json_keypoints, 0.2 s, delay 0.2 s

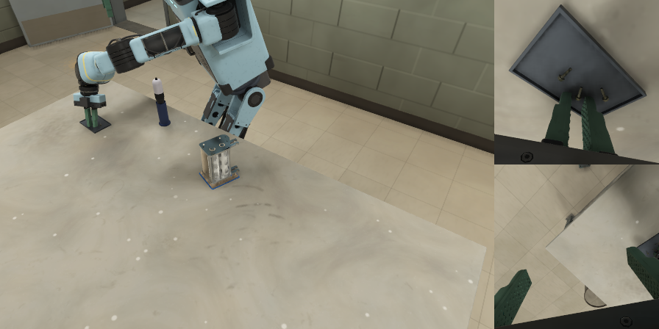R 358 -243 361, 0 0 -100, 0 100 0, 110. L 547 25 18, 20 31 -93, -84 55 0, 14. Base. Camera 460 1340 853, -31 -67 -67, -91 42 0
{"right": {"points": [357.7, -243.4, 480.5, 357.5, -308.3, 360.4, 357.5, -178.3, 360.6]}, "left": {"points": [522.3, -12.3, 129.4, 532.8, 34.4, 18.1, 560.9, 15.9, 18.1]}, "base": [0.0, 0.0, 0.000]}

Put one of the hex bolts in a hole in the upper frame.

{"right": {"points": [357.8, -243.4, 480.5, 357.6, -308.3, 360.5, 357.6, -178.3, 360.6]}, "left": {"points": [522.6, -12.6, 127.8, 539.2, 31.2, 16.9, 555.9, 20.2, 16.8]}, "base": [-0.1, 0.2, 0.000]}
